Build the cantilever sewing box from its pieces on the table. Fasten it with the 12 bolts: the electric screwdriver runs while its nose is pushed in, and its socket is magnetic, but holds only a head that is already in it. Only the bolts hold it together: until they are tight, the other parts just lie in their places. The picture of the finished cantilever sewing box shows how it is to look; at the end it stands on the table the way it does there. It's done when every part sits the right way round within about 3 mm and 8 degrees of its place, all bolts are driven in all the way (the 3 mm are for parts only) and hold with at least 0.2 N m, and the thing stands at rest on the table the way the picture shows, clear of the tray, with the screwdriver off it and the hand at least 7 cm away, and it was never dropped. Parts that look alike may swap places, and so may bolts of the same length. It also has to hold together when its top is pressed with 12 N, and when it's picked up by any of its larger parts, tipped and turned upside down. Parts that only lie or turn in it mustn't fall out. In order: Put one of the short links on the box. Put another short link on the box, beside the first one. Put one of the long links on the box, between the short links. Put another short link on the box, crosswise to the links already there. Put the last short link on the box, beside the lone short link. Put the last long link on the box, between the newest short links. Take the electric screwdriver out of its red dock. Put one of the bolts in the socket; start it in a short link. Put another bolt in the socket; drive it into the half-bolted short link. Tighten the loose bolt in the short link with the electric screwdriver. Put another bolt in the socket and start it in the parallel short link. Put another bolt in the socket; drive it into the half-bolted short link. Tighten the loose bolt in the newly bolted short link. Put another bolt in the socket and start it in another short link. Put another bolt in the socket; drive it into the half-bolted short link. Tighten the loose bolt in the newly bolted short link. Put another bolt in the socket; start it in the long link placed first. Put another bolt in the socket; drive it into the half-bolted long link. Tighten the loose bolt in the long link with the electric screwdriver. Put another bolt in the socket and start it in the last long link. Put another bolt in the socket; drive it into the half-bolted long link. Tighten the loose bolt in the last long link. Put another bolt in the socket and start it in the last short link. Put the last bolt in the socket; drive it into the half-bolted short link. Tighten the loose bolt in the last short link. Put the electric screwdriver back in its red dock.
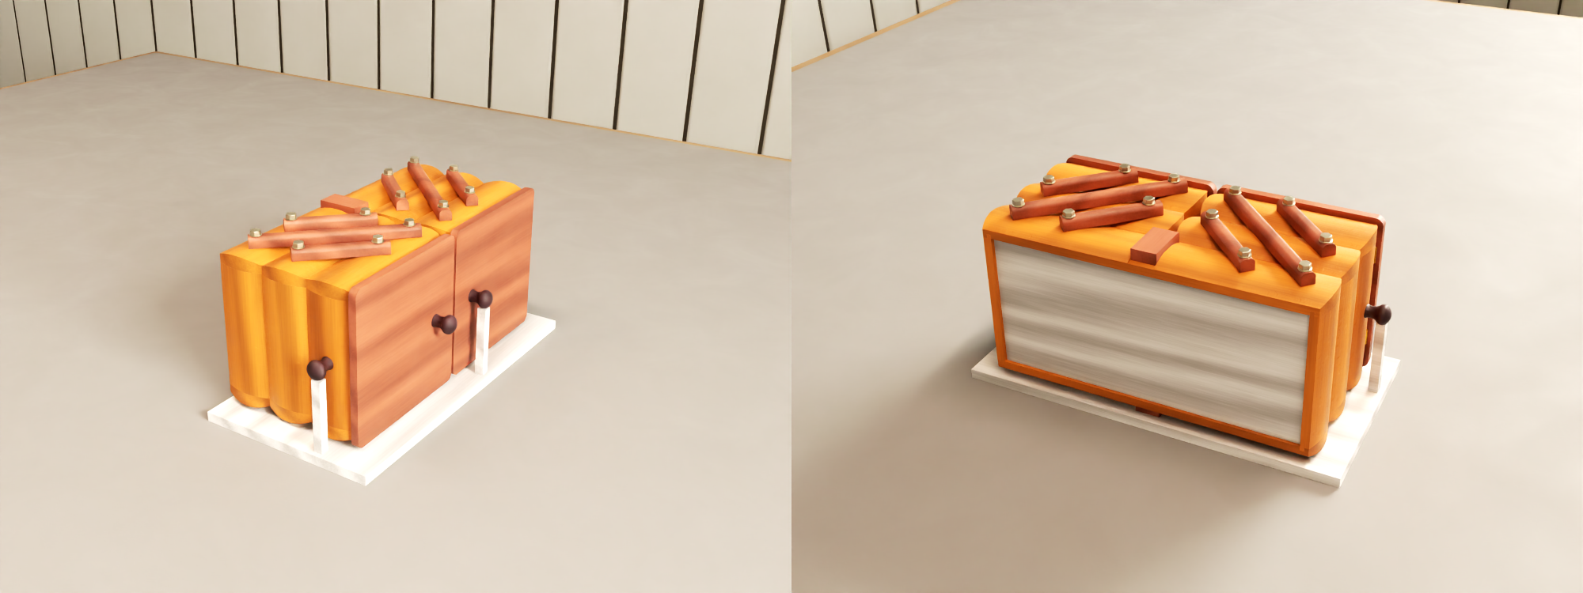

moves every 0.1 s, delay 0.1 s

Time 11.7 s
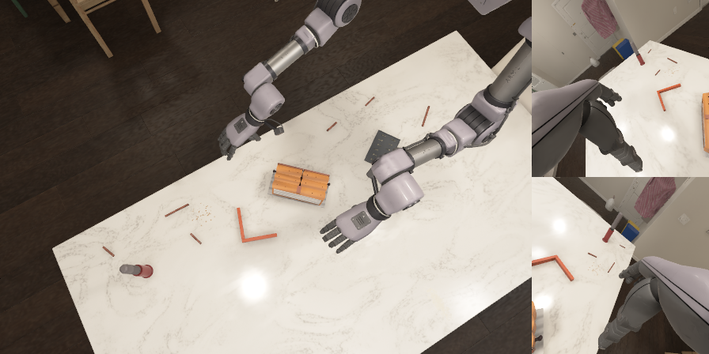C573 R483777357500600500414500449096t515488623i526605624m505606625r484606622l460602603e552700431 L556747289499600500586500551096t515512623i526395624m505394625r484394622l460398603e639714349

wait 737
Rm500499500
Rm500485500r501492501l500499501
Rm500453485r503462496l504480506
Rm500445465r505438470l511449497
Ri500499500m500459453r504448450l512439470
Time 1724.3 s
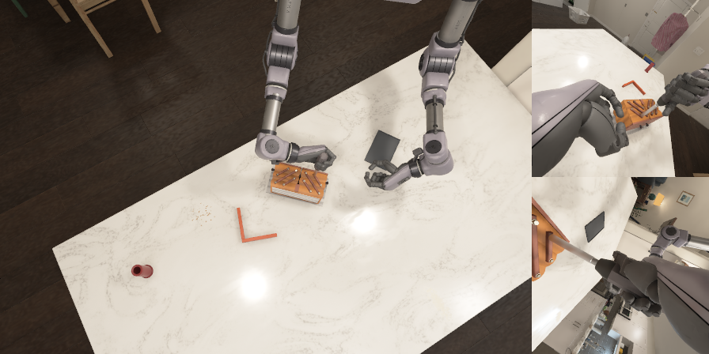C573 R555777333565528429572508569000t565596578i520533577m505529564r490528560l473539571e515748426 L587789341426547548541475588001t516465608i522442609m505456574r489460566l473462559e640751420

hold
hold
hold
hold
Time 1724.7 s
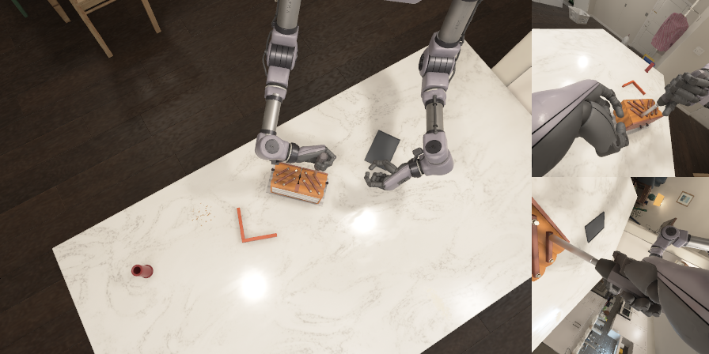C573 R555777333565528429571509569000t565596578i520533577m505529564r490528559l473539571e515748425 L587789341426547548541475588001t516465608i522442609m505456574r489460566l473462559e640751420

hold
hold
hold
hold
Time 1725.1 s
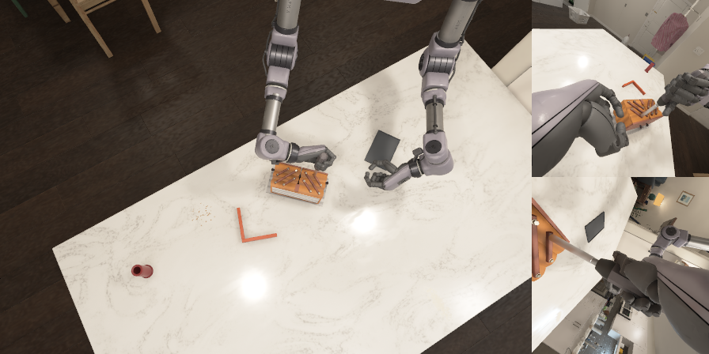C573 R555777333565528429572509569000t565596578i520533577m505529564r490528559l473539571e515748425 L587789341426547548541475588001t516465608i522442609m505456574r489460566l473462559e640751420

hold
hold
hold
hold
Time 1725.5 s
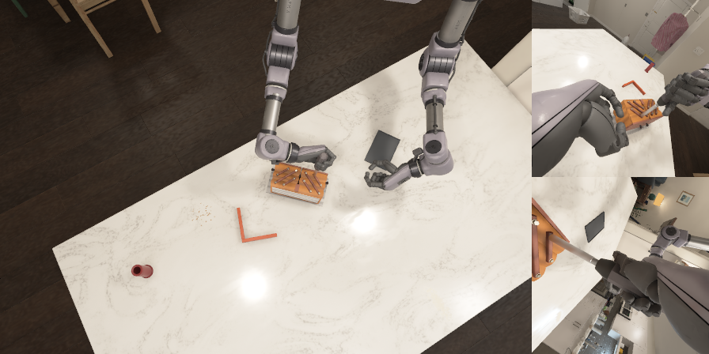C573 R555777333565528429572509569000t565596578i520533577m505529564r490528559l473539571e515748425 L587789341426547548541475588001t516465608i522442609m505456574r489460566l473462559e640751420

hold
hold
hold
hold
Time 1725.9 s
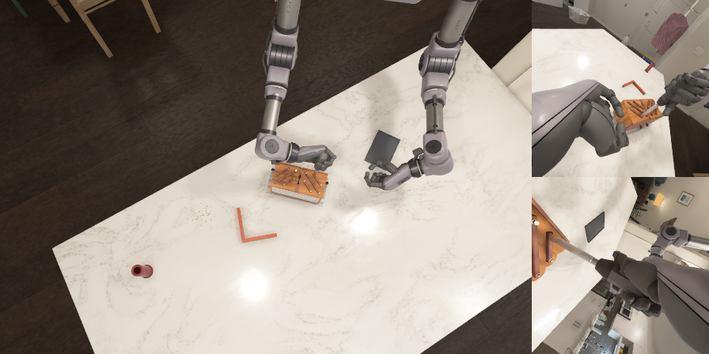C573 R555777333565528429572509569000t565596578i520533577m505529564r490528559l473539571e515748426 L587789341426547548541475588001t516465608i522442609m505456574r489460566l473462559e640751420

hold
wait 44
R500503502499498500500
R501503503499495500500
R500494502
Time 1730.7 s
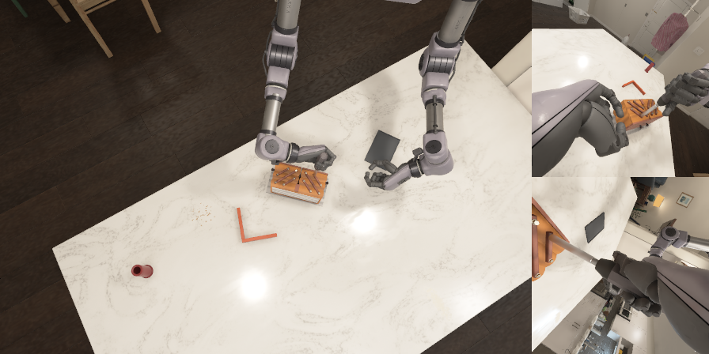C573 R555777333566528430570509571000t565596578i520533577m505529564r490528559l473539571e515748425 L587789341426547548541475588001t516465608i522442609m505456574r489460566l473462559e640751420

R499482501500498500500
R499482501
hold
hold
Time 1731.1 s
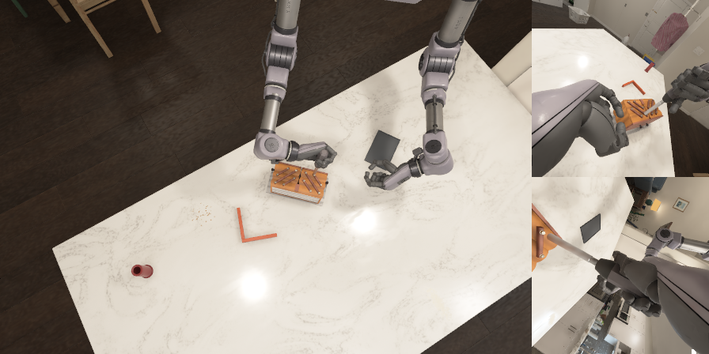C573 R555771334568528432568509572000t565596578i520533577m505529564r490528559l473539571e515748425 L587789341426547548541475588001t516465608i522442609m505456574r489460566l473462559e640751420

hold
hold
hold
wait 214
R499498500 L501499500
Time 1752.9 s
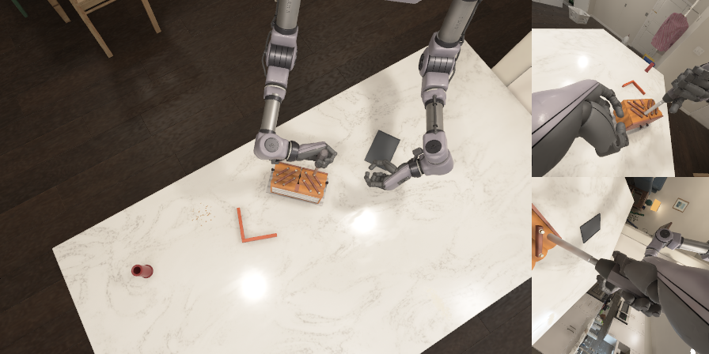C573 R555771334568527432568509572000t565596578i520533577m505529564r490528559l473539571e515748425 L587789341426547548541475588001t516465608i522442609m505456574r489460566l473462559e640751420

R498496500 L506498500498500498500
R495494501500501500500 L513496501497499494500
R488492503500503500500 L523492503494499489500
R479492505500505500500 L531489506492498485500
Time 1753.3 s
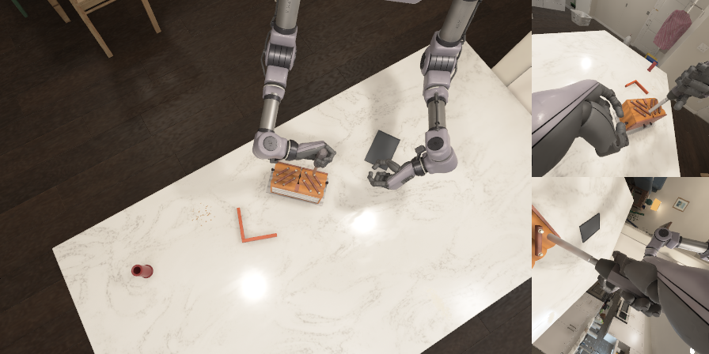C573 R553769334567527431570509571000t565596578i520533577m505529564r490528559l473539571e513748426 L593787342430555545538476589001t516465608i522442609m505456574r489460566l473462559e642751423

R468495507501507500500 L535486507490498482500
R460497508500509500500 L537485506490497481500
R455497509500511501500 L537486505490497481500
R454496509500512501500 L540487505489498480500
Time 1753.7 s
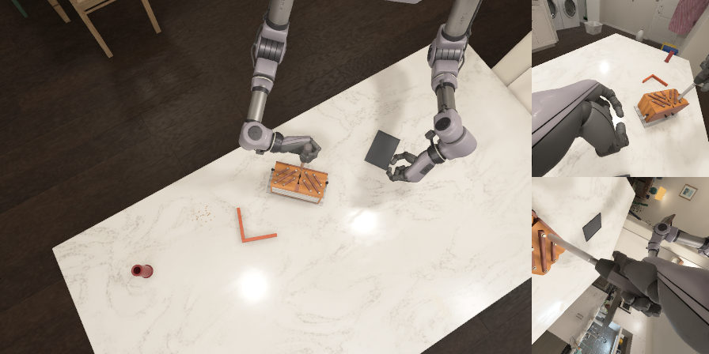C573 R537767337558527423578509562000t565596578i520533577m505529564r490528559l473539571e503748434 L609782344446578533529481594001t516465608i522442609m505456574r489460566l473462559e650751431

R456497509500511500500 L541488505489498480500
R456498509500511500500 L542488505489498480500
R457499509500511500500 L541488506489498480500
R456499509500512500500 L540488507489498480500
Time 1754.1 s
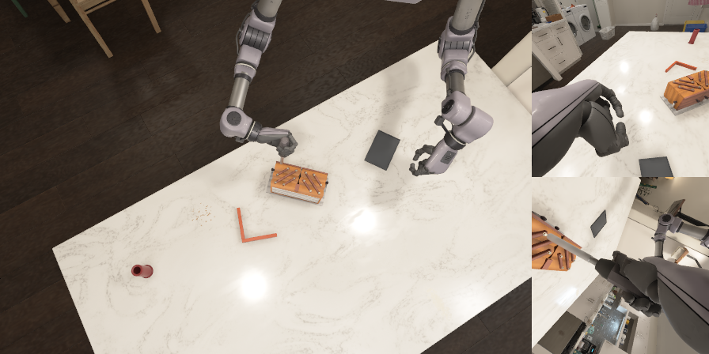C573 R520766340547527416586509551000t565596578i520533577m505529564r490528559l473539571e494747442 L625778345466592519522488597001t516465608i522442609m505456574r489460566l473462559e656750437

R457498509500512500500 L538489506490498481500
R457498510500512501500 L537489505490498481500
R458498511500511501500 L529491504492498485500
R458498511499511501500 L521494504494498489500
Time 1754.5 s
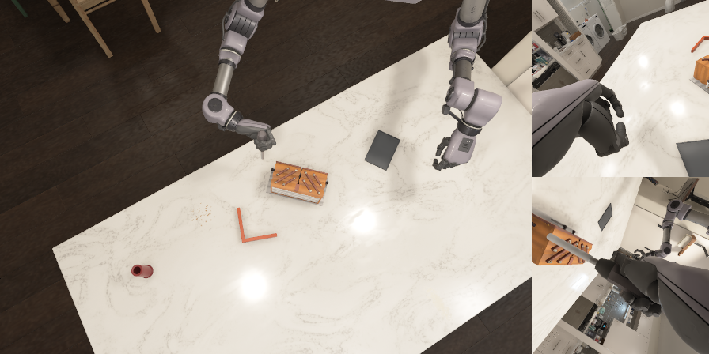C573 R501766344532527409593509536000t565596578i520533577m505529564r490528559l473539571e482743452 L641774347492600504517497599001t516465608i522442609m505456574r489460566l473462559e664747445

R460498510499510500500 L512497502497499494500
R464499509500509500500 L505499501499500497500
R473500506500507500500
R482500504500505500500 L500500500
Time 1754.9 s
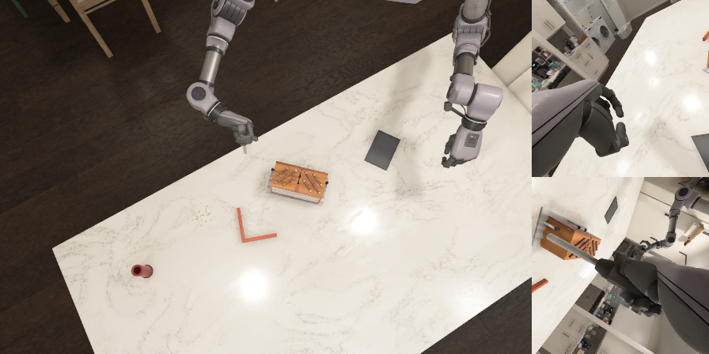C573 R484765349519526406597510523000t565596578i520533577m505529564r490528559l473539571e472736462 L646773347499600500516500599001t516465608i522442609m505456574r489460566l473462559e667745448

R491500501
R498500500
hold
hold
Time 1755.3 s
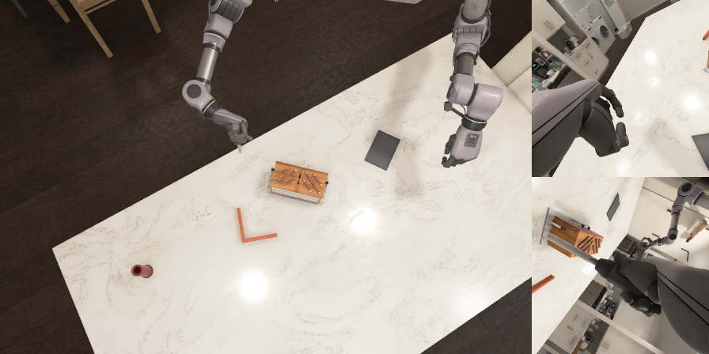C573 R482766349517526405597510520000t565596578i520533577m505529564r490528559l473539571e471735462 L646773347500600500516500599001t516465608i522442609m505456574r489460566l473462559e667745448

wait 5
B503498500
B510494500
B517490500
B524485500
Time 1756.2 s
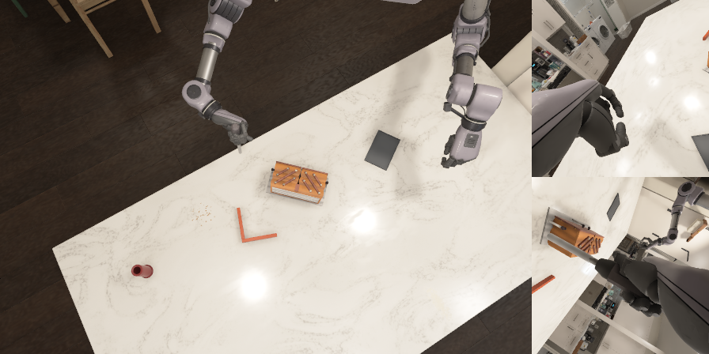C573 R480766347517526405597509520000t565596578i520533577m505529564r490528559l473539571e469735459 L645773346500600500516500599001t516465608i522442609m505456574r489460566l473462559e665745445

R499499499501500500500 B531481500
B537478501
B543475501
B548472501
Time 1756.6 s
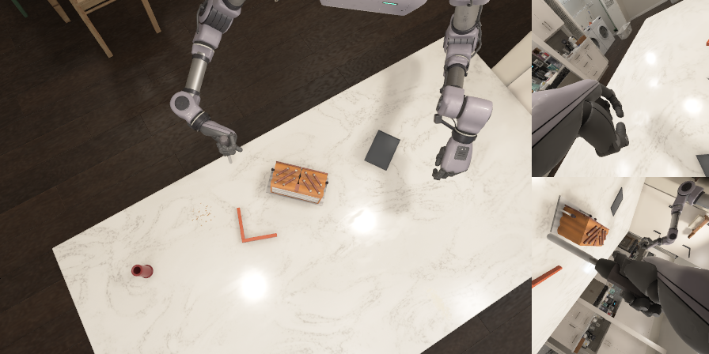C573 R470766335517526405597509520000t565596578i520533577m505529564r490528559l473539571e458735446 L634773333500600500516500599001t516465608i522442609m505456574r489460566l473462559e654745432

B552469500
B556466500
B558464501
B560463501
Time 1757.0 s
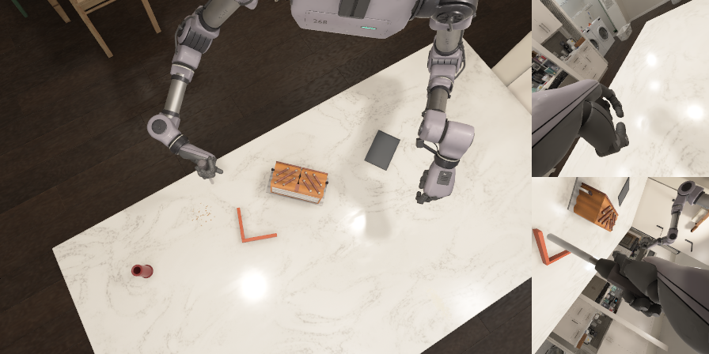C573 R453766314517526405597509520000t565596578i520533577m505529564r490528559l473539571e441735425 L618773313500600500515500599001t516465608i522442609m505456574r489460566l473462559e636745411

B563462501
B564462500
B564462501
B563462501
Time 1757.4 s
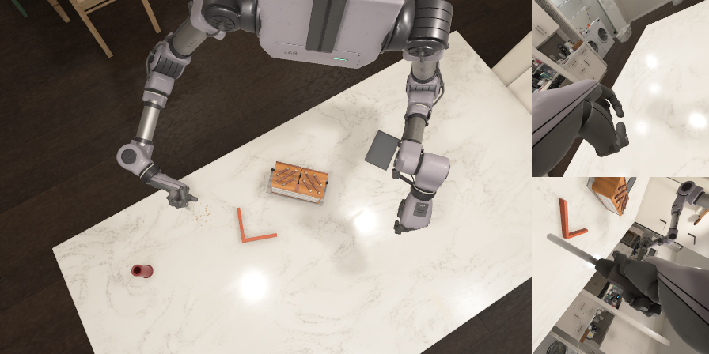C573 R437766294518526405597509521000t565596578i520533577m505529564r490528559l473539571e426735407 L601773293500600500515500599001t516465608i522442609m505456574r489460566l473462559e622745394

B560464501
B558465500
B555467500
R500499500 B551469501
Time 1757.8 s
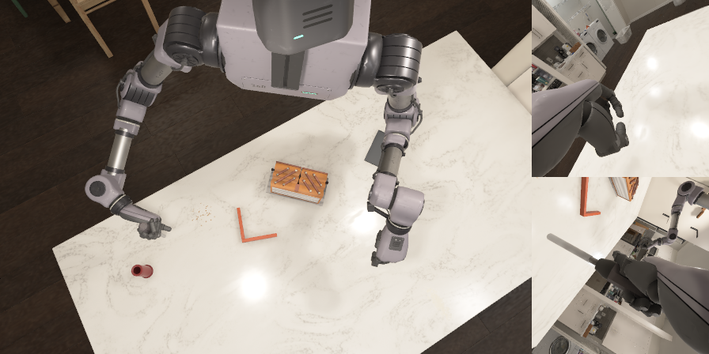C573 R418766271518526405597509521000t565596578i520533577m505529564r490528559l473539571e407735384 L582773270500600500515500599001t516465608i522442609m505456574r489460566l473462559e603745371

B546473501
B540476500
B535479500
B529482500
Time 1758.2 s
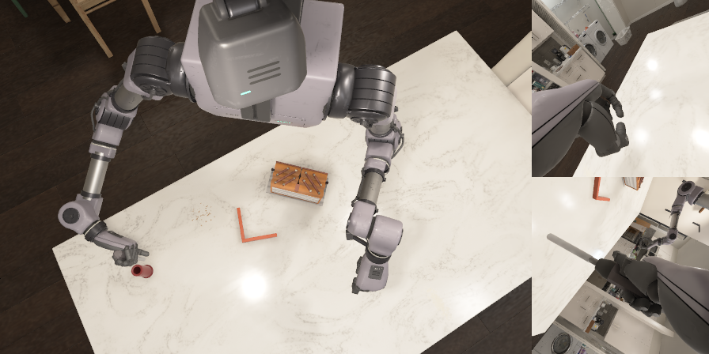C573 R403766253518526405597509521000t565596578i520533577m505529564r490528559l473539571e392735366 L568773252500600500515500599001t516465608i522442609m505456574r489460566l473462559e588745353

B522486501
B514491500
B507496500
hold
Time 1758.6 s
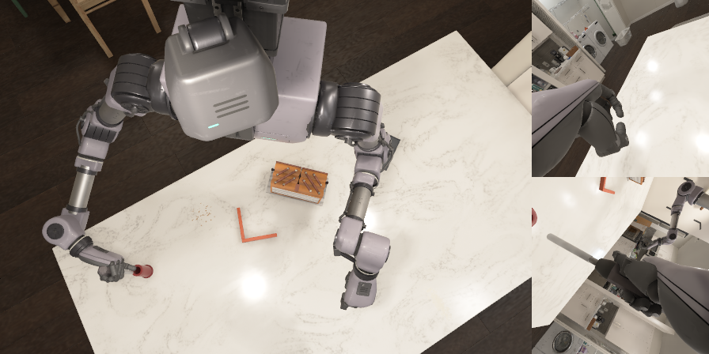C573 R396765243518526405597509521000t565596578i520533577m505529564r490528559l473539571e385735357 L560772244500600500515500599001t516465608i522442609m505456574r489460566l473462559e580745344

hold
hold
hold
hold
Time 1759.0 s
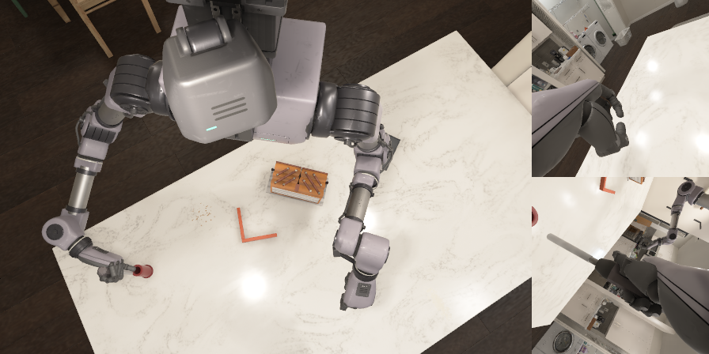C573 R396766243518526405597509521000t565596578i520533577m505529564r490528559l473539571e384735357 L560773243500600500515500599001t516465608i522442609m505456574r489460566l473462559e580745344

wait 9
R500501500
R500504502
R500508503
R500512504501501500500
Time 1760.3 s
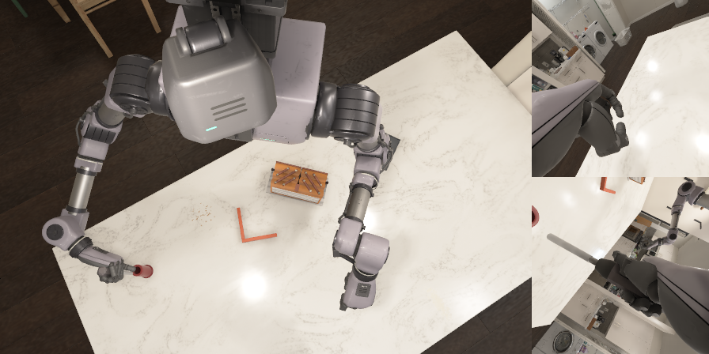C573 R396766244518526405597509521000t565596578i520533577m505529564r490528559l473539571e385735357 L560773243500600500515500599001t516465608i522442609m505456574r489460566l473462559e580745344

R500513504
R500511504
R500507502
hold
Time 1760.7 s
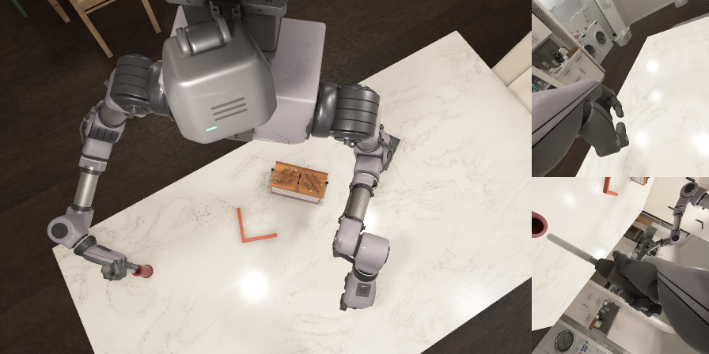C573 R396771245517527405597509520000t565596578i520533577m505529564r490528559l473539571e387737358 L560773243500600500515500599001t516465608i522442609m505456574r489460566l473462559e580745344

R500500500
hold
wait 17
R500500500
R500503501
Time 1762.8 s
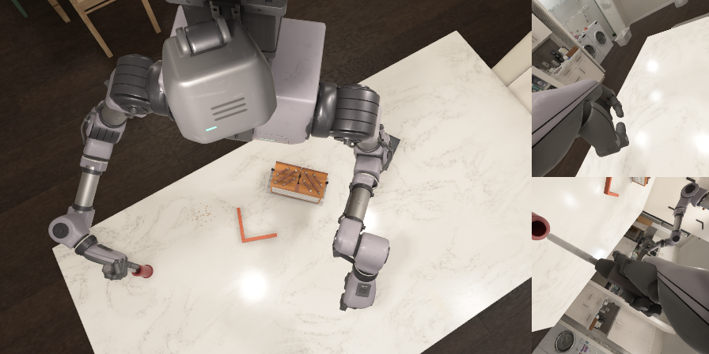C573 R396772246517527405597509520000t565596578i520533577m505529564r490528559l473539571e387737358 L560773243500600500515500599001t516465608i522442609m505456574r489460566l473462559e580745344

R500506502
R500510502501500501500
R499513501
R499516499
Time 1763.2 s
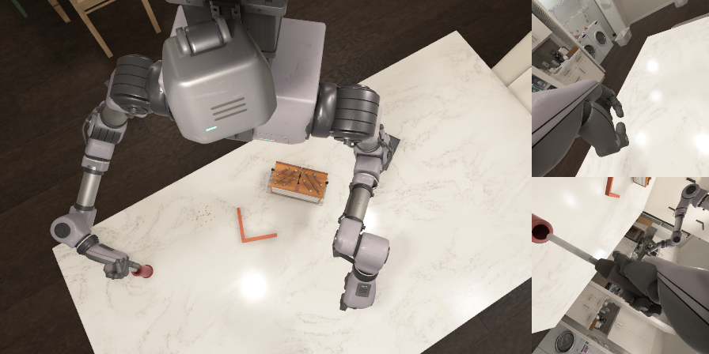C573 R396776246517527405597510520000t565596578i520533577m505529564r490528559l473539571e389738357 L560773243500600500515500599001t516465608i522442609m505456574r489460566l473462559e580745344

R499519499
R500522500
R500523500
R500525499
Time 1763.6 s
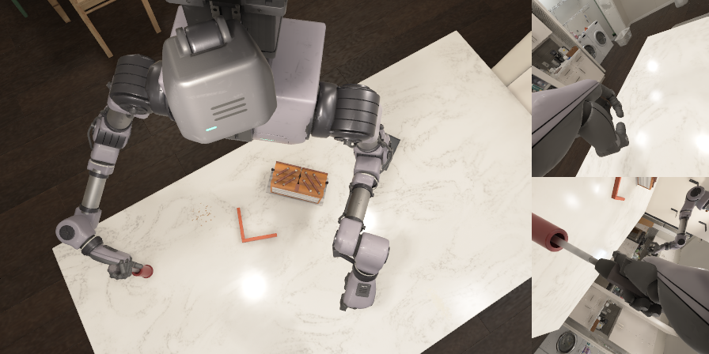C573 R396784246517527405597510521000t565596578i520533577m505529564r490528559l473539571e392741353 L560773243500600500515500599001t516465608i522442609m505456574r489460566l473462559e580745344

R500527498
R500526499
R500523500
R499515500
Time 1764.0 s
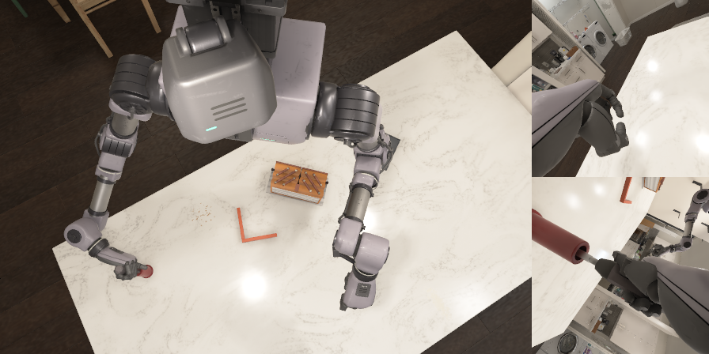C573 R396794246517527405597510521000t565596578i520533577m505529564r490528559l473539571e396743348 L560773243500600500515500599001t516465608i522442609m505456574r489460566l473462559e580745344

R499508500
hold
R500501500
hold
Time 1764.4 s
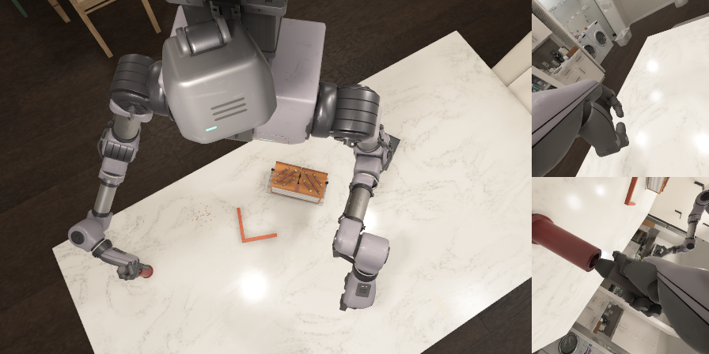C573 R396798246517527405597510521000t565596578i520533577m505529564r490528559l473539571e397743346 L560773243500600500515500599001t516465608i522442609m505456574r489460566l473462559e580745344

hold
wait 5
R499500500
R500503500
R501505500
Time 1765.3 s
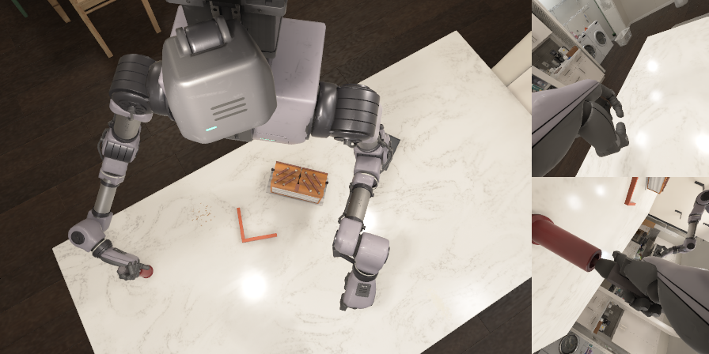C573 R396798246517527405597510521000t565596578i520533577m505529564r490528559l473539571e397743345 L560773243500600500515500599001t516465608i522442609m505456574r489460566l473462559e580745344

R501506500
R500506501
R500506500
R500506500
